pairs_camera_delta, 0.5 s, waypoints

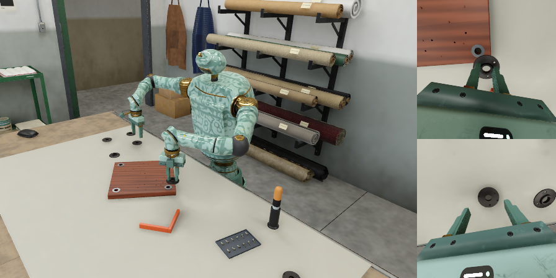R -438 -33 1930, -4 91 41, -66 -33 67, 76. L -165 178 1446, -3 91 42, 99 9 -12, 27. Base. Camera 863, 4 -91 -42

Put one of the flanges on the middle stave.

R: position x=+0 y=+0 z=+0 | L: position x=-69 y=-6 z=+57 rotation rx=-1.2 ry=+27.8 rz=+13.3 grip=-27 | base forward=+0 left=+0 turn_left=+0.0
